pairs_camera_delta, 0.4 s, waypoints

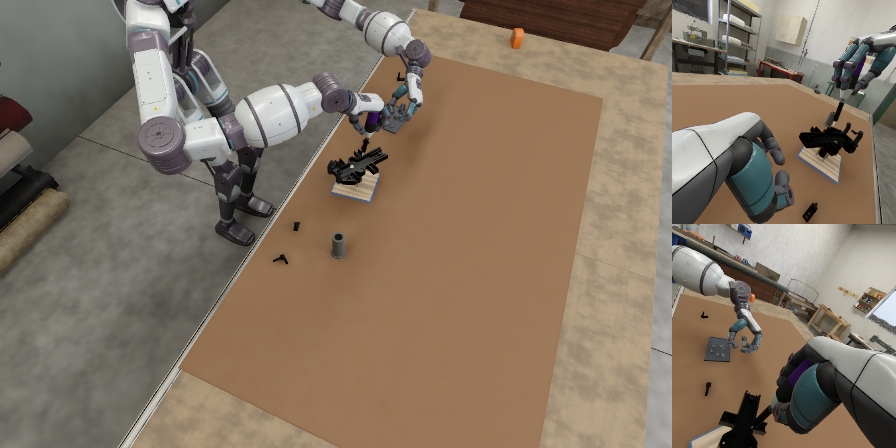R 101 -302 1469, 10 50 86, 91 -39 12, 25, tips 22 37 152, 33 82 154, 9 83 154. L 206 -391 1719, -64 70 32, -49 -69 53, 2, tips 24 -42 133, 27 -75 135, 9 -54 93. Base. Camera 2033, 0 -59 -80

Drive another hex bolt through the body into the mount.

R: position x=-2 y=+27 z=+28 rotation rx=-0.1 ry=+0.4 rz=+0.5 grip=-15 thumb thumb_x=+2 thumb_y=+23 thumb_z=-7 index index_x=-1 index_y=-12 index_z=-4 middle middle_x=+0 middle_y=-11 middle_z=-4 | L: position x=+30 y=-17 z=+42 rotation rx=+7.9 ry=+23.6 rz=-4.0 grip=+1 thumb thumb_x=+0 thumb_y=+0 thumb_z=+0 index index_x=+0 index_y=+1 index_z=+0 middle middle_x=+0 middle_y=+0 middle_z=+0 | base forward=+0 left=+0 turn_left=+0.0
